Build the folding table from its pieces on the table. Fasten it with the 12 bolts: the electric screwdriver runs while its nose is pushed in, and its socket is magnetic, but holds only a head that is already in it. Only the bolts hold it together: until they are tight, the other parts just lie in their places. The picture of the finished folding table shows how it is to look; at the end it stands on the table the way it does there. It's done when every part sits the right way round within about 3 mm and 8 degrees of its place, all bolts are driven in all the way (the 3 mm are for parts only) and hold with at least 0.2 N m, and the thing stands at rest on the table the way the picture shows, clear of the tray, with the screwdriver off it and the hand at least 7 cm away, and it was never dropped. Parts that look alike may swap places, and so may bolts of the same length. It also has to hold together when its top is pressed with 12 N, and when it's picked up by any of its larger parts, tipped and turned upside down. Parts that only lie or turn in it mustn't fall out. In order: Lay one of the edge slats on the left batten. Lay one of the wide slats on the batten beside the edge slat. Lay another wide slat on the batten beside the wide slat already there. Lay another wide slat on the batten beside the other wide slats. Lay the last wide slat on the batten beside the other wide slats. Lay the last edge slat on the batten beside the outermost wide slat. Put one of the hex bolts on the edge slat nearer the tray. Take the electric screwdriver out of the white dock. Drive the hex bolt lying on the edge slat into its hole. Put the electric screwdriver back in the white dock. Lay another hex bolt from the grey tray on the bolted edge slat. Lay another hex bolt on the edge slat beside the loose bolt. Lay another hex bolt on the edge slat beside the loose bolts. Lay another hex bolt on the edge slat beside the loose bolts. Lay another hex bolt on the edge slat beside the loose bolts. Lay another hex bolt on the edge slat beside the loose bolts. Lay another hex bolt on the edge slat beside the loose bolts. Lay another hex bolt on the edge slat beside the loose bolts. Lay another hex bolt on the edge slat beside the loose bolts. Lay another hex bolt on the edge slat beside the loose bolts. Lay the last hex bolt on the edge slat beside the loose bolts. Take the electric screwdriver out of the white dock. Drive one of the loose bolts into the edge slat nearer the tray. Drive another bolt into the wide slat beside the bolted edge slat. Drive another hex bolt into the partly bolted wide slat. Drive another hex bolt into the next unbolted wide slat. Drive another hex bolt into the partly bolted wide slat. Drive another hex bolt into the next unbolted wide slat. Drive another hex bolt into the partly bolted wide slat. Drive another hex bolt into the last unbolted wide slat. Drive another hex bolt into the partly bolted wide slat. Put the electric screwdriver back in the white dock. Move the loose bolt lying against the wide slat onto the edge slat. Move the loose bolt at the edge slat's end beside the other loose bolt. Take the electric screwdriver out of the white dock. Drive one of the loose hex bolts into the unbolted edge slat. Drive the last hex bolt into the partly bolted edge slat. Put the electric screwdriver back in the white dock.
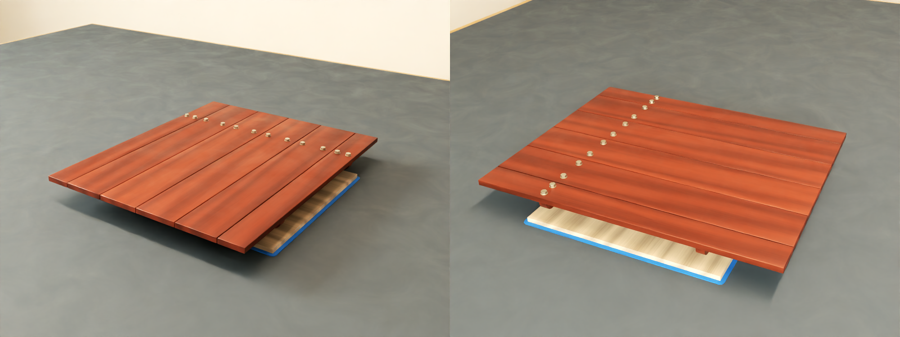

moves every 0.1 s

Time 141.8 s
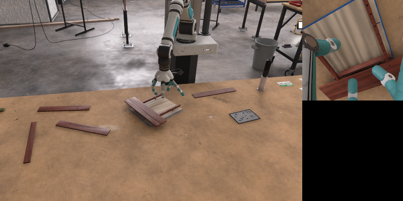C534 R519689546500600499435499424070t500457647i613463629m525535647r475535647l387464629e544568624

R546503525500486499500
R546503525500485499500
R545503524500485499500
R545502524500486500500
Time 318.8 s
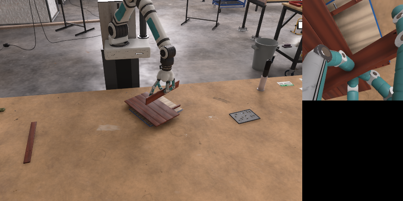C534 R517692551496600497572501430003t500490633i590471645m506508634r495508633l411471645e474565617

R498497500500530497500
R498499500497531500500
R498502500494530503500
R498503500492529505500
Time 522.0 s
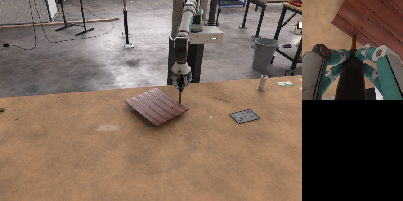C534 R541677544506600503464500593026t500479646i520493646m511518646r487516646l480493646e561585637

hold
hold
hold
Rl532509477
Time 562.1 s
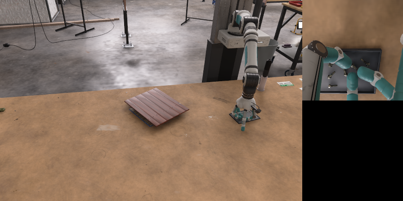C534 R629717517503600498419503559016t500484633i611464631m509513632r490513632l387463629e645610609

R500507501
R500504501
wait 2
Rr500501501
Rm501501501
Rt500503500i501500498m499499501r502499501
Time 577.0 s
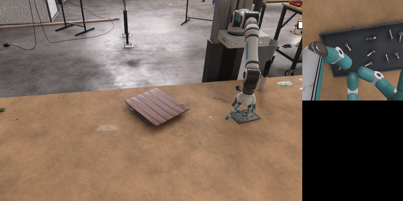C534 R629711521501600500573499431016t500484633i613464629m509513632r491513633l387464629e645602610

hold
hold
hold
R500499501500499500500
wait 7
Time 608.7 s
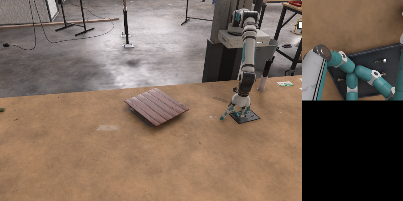C534 R625718527499600502565502424004t500491631i602467638m507508631r493508631l398467638e644602611

R500486501
R500483501l501501501
R500482501
R500487502m497499499
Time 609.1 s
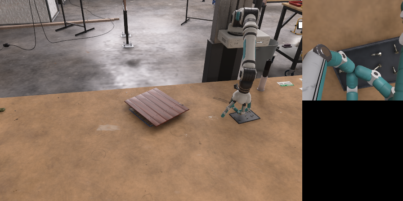C534 R625712527499600502565502424004t500491631i600467639m507508631r493508631l400468639e644597612

R500493501
R500498501
Rt500501499
hold
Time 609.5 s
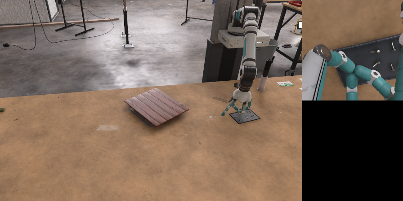C534 R625710527499600502565502424004t500491631i600467639m507508632r493508632l401468639e644596613

Rr503499499
R500498501
R500491501
R498483501500501500500
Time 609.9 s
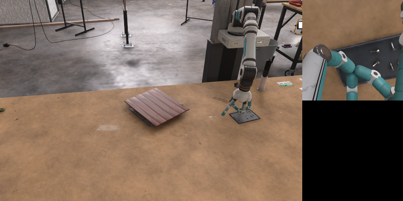C534 R625709527499600502565502424004t500491630i600467639m507508632r493508632l401468639e644595613

R489477503499506500500
R478476506499512501500
R465483510498519501500
R456493513498524501500
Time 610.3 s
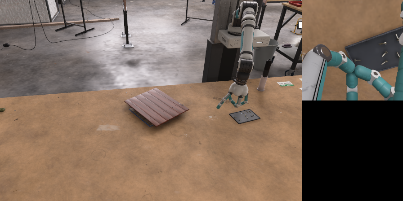C534 R616701529498600500551501414004t500491630i600467639m507508632r493508632l401468639e641589616

R451499515498526501500
R451500517498527501500
R451499517497527502500
R451498516497527502500
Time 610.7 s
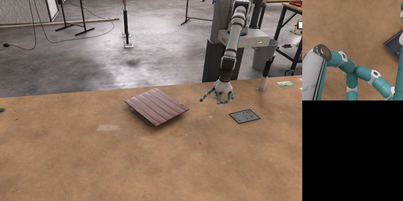C534 R595701536496600498514499401004t500491630i600467639m507508632r493508632l401468639e631588620

R451499516497526501500
R450500516497526501500t500500501r503498498
R451500515497527501500
R452499514497527501500
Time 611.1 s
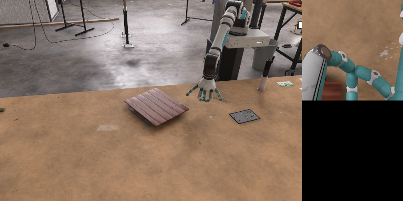C534 R574701541494600496475494403004t500491631i600467639m507508632r493508632l401468639e622591623

R452498514496526501500t500501499r503499498
R452498514496526501500
R452498514496527500500
R453500514495526501500
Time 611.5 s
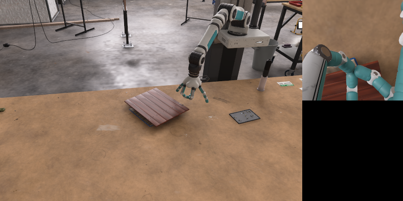C534 R553701547492599493439490421003t500491631i600467639m507508632r493508632l401468639e612596627

R462504512492521505500
R474509510489515509500
R488512507488508512500
R497512504489503513500
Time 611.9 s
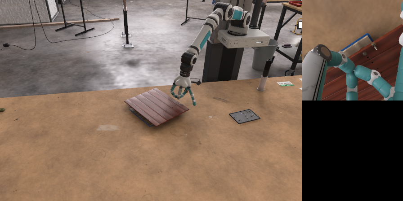C534 R540704551480596483424473440003t500491631i600467639m507508632r493508632l401468639e609594630

R502509501492500511500
R503506500494499508500
R503503501
hold
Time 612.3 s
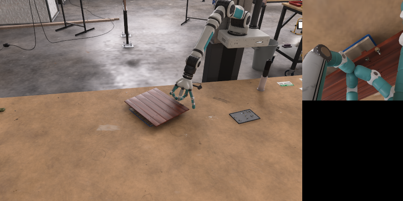C534 R540708551469591474428459443003t500491631i600467639m507507632r493508632l401468639e611590631

Rm496499498
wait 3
R500499501
R500501501
R501504501
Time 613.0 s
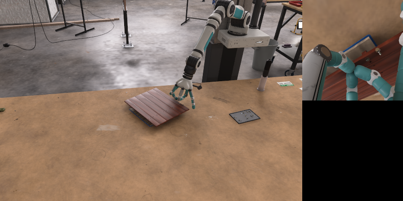C534 R540708551469591474428460443003t500491631i600467639m507507632r493508632l401468639e611590631

R501505501
R500506500499500500500m496500498
R499504500
R499502500
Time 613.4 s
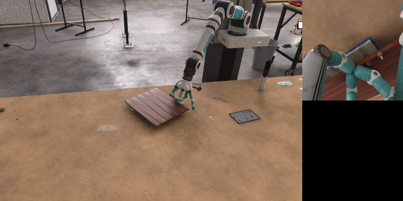C534 R540710550469591474428459444003t500491631i600467639m507507631r493507631l401468639e610591630

R498501499
R497501499
R497501499m496501500
Rr504501500
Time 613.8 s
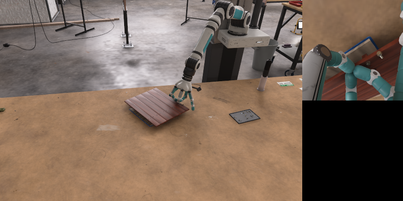C534 R539711550469591474428459444002t500491631i600467639m507505630r493506630l401468639e610593630

R498501500
Rr504502501
hold
Rm496503501
Ri499500501l501500500
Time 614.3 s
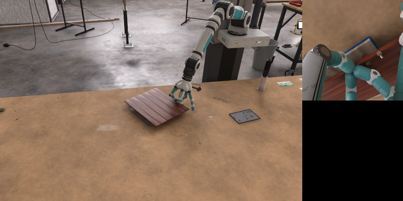C534 R539710550469591474428459444002t500491631i600467639m507505630r493505630l401468640e610593630

Ri497501502l502501502
Ri499501501m498501501r502501501l501500501
R497501499t500499500i501500499m500499500r500499500l499500500
Rm500501500r500501500
Rm501502500r499502500l499500499
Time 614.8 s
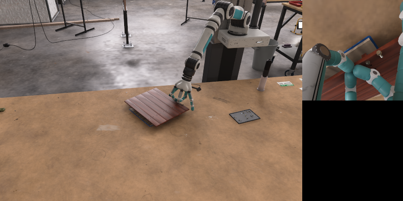C534 R539711550469591474428459444002t500490631i599468640m507504629r493504629l401468640e610593630

R498500499m500502501
R499500499m500502501
R499499500t500496500m503506502r497506502
Rt500493501i505498496m504510504r496510504l494498496
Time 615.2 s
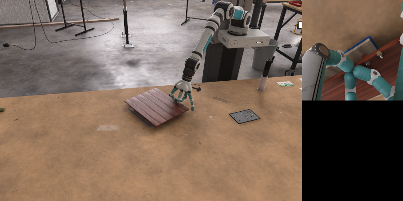C534 R539711549469591474428459444004t500488630i600468639m508505628r492505628l401468640e610593630

R499498500t500492502i509497494m504511505r496511505l491497493
R501495501t500495502i509497493l490497492
R500491501t500499501i507498494m501505503r498505503l493497494
R498487501i503499497m500500501r500501501l495498496
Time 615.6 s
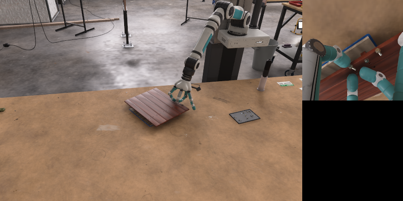C534 R538709549469591474428459443023t500481632i608465634m511516633r488516633l391465632e610592630

R497486502t500501500m499498500r501498500
R496486503t500501500m499498499
R497490502l500500499
R499494501i504499496
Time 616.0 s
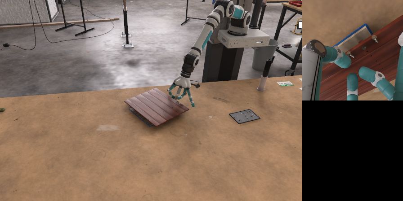C534 R536704550469591474428459444019t500482633i609465633m510515633r489514633l388464630e610590632

Rl499500499
Ri503499498
hold
Ri503499497
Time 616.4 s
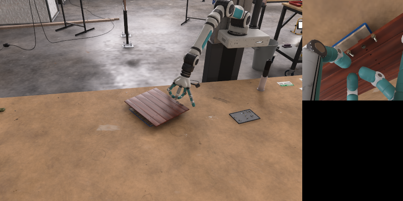C534 R536704550469591474428459443019t500482633i610464631m510515633r489514633l387463629e610590632

hold
hold
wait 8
R502495501m500499499r501499499
R505488500t500503498i498500502m498497498r502497498l502501502
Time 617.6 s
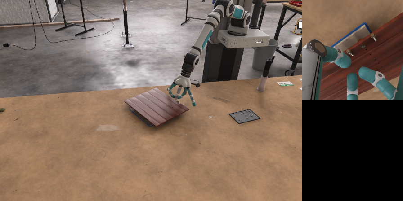C534 R537703550469591474428459443018t500483632i613464629m510514632r490514632l387464629e610589632

R517485497501501499500t500506496i494502505m497495496r504495496l506502505
R534490494502502496500t500507495m496495496r504495496
R546495492503503494500t500505497i494502505l506502505
R552498492504503494500t500496504i505498495m502503503r498503503l496498496
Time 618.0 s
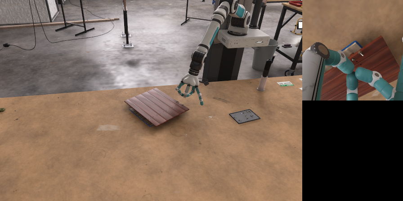C534 R552700547473594478424465445006t500490628i606466635m507509629r493509629l393466634e615584630

R553498492504503494500
R553499492504503494500
R553499492503503494500
R553500492503503493500
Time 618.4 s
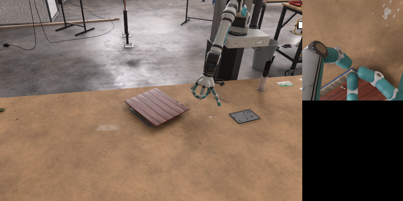C534 R575700543480597484419475446015t500484633i612463629m510513632r491513632l388463629e625580627

R553500492504503493500
R552499491504502494500
R552499490504502494500
R553500491504503494500
